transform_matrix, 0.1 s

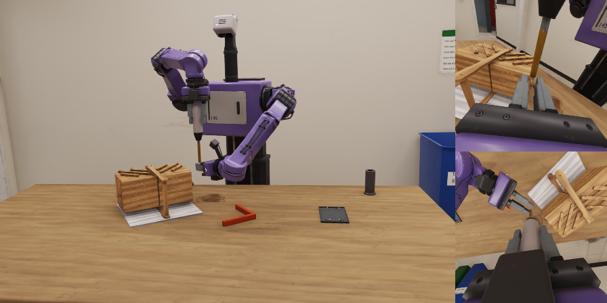R 509 53 1111, 0 0 -100, 26 -97 0, 35. L 513 60 938, -50 -86 -15, -86 50 0, 16. Base. Camera 1859 765 1324, -89 -39 -21, -40 92 -4
right matrix: 0.966 0.258 0.003 0.509 0.258 -0.966 -0.001 0.053 0.003 0.002 -1.000 1.111; gripper: 0.035
left matrix: -0.076 -0.865 -0.496 0.513 -0.129 0.502 -0.855 0.060 0.989 -0.001 -0.150 0.938; gripper: 0.016
base: 0.000 0.000 0.000

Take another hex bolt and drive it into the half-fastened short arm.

right matrix: 0.966 0.258 0.004 0.509 0.258 -0.966 0.000 0.052 0.004 0.001 -1.000 1.112; gripper: 0.001
left gripper: 0.014
